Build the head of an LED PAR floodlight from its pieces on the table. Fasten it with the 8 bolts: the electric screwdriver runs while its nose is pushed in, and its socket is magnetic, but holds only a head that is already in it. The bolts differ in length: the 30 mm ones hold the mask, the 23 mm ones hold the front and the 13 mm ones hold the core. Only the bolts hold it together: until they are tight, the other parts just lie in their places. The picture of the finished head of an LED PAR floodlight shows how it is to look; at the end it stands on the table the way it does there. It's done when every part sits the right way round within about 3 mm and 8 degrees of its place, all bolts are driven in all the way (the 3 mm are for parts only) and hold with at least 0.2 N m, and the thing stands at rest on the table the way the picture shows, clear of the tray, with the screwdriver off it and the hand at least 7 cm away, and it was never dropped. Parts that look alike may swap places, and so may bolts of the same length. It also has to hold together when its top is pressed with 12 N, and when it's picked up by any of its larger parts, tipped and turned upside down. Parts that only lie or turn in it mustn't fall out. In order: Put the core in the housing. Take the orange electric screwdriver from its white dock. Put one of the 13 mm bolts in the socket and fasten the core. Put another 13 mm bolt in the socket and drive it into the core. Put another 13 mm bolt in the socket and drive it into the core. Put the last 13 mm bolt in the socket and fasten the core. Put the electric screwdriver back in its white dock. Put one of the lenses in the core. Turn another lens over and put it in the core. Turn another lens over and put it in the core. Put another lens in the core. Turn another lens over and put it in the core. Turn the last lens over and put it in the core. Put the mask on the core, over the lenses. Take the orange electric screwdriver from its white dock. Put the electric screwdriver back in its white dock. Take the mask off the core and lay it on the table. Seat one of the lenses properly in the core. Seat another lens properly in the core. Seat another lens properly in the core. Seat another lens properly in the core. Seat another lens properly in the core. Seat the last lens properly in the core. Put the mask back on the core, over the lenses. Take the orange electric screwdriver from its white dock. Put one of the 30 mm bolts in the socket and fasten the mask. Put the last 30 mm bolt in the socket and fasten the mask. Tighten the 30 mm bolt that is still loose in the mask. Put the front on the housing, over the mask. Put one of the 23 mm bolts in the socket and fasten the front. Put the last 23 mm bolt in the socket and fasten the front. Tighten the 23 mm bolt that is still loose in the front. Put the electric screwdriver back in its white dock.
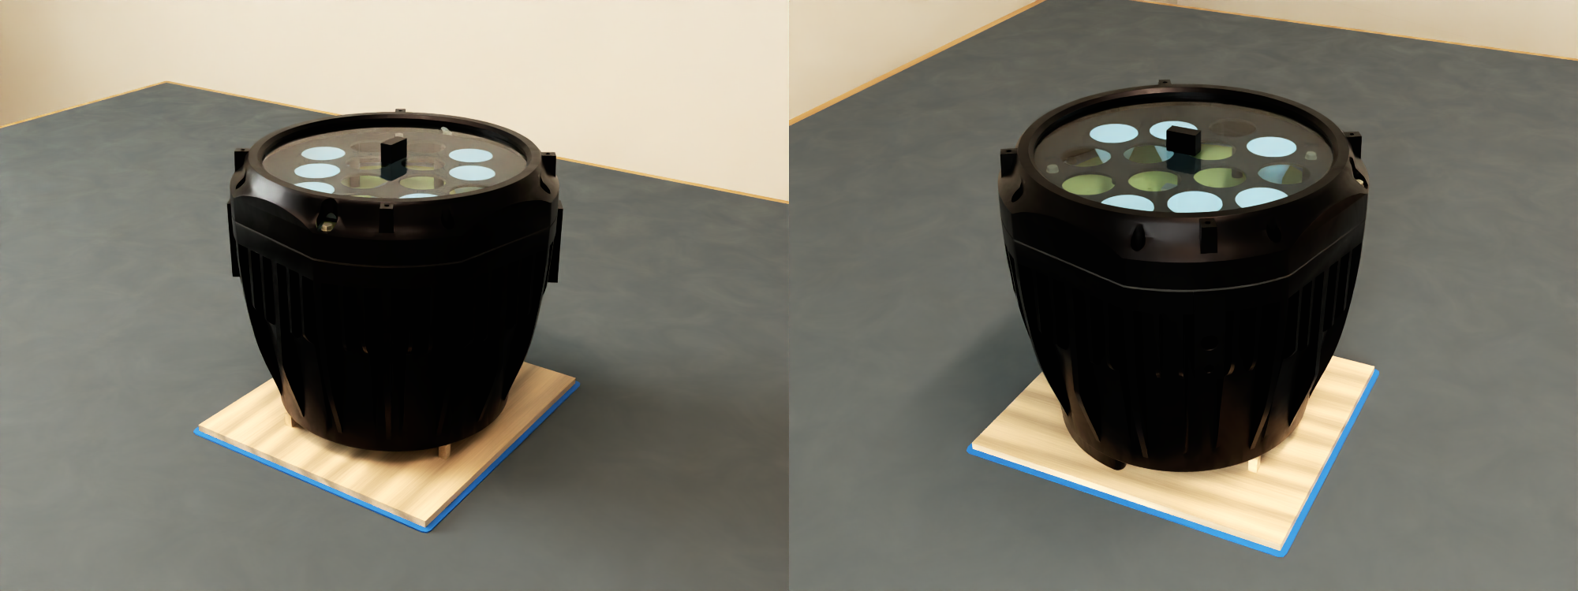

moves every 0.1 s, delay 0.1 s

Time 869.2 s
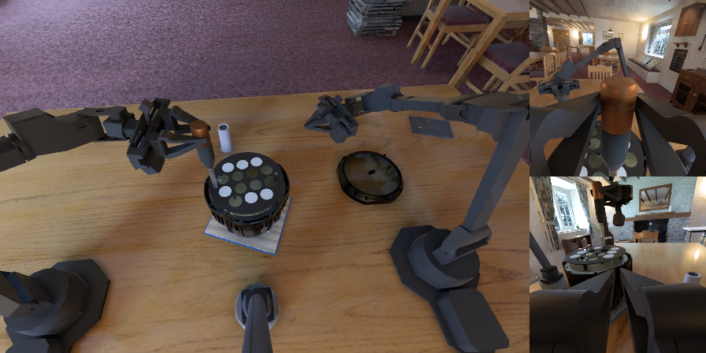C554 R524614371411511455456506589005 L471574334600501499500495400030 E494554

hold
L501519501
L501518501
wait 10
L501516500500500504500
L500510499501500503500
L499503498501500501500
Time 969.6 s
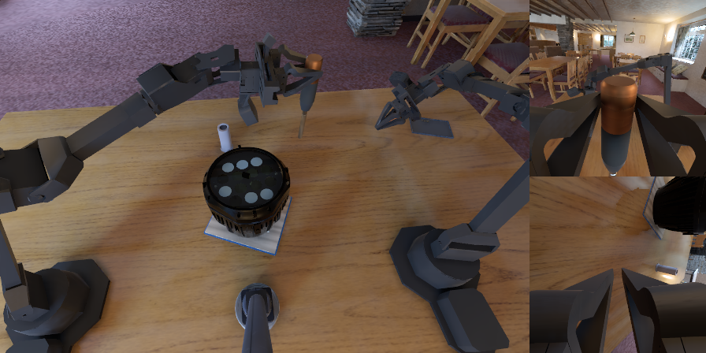C554 R586629391437576484427435480009 L521558360599502516516494401030 E494554

R566502546528474481500 L501489497
R569500544525474480500 L501489494
R570498542523475479500 L500488493
R569496542519476480500
R567495544516477480500
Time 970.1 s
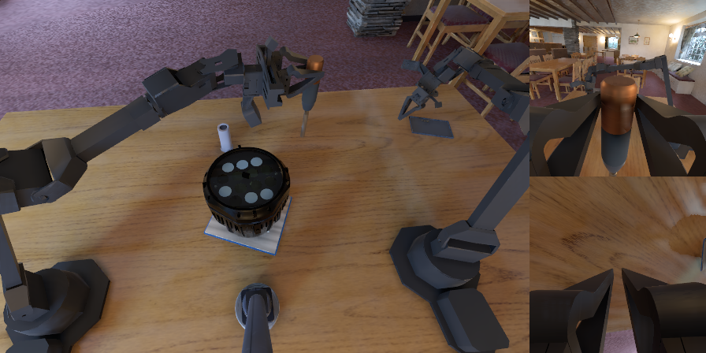C554 R613633408466594495432472432009 L522560362598501518518495402030 E494554

R564497546513480482500
R562500548511483483500
R560504549508486485500
R559507548506488486500
R556509543505489486500
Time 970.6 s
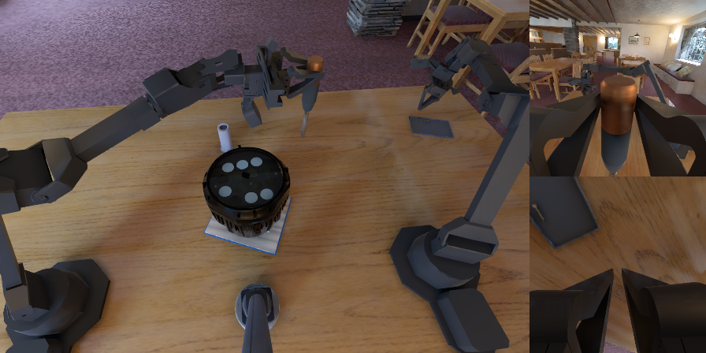C554 R637637426488599500448494415009 L522560362598501518518494402030 E494554

R553511537505491487500
R549515531505492488500
R544521525504493489500
R536526517502495491500
R527528510501496494500
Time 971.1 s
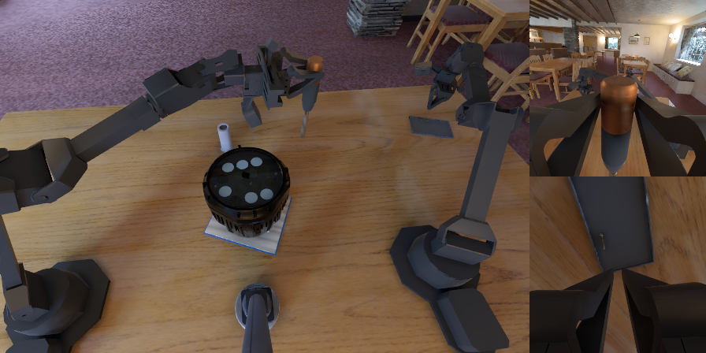C554 R654648437502600502459502409009 L522560362598501518519494402030 E494554

R519523506
R513516505
R509509503
R506505501502500499500
hold
